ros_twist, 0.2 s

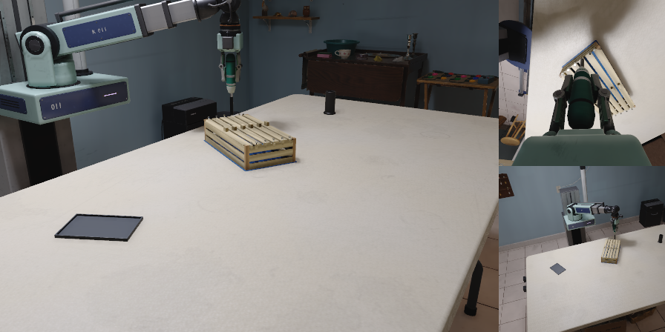R 512 322 200, -1 1 -100, 90 43 -1, 30. Base. Camera 1405 -873 449, -53 77 -35, 82 57 -1

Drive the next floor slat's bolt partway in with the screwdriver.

twist: {linear: {x: 0.000, y: 0.000, z: -0.011}, angular: {x: 0.00, y: 0.00, z: 0.00}}
gripper: {position: 0.000}
cmd_vel: {linear: {x: 0.000, y: 0.000}, angular: {z: 0.00}}
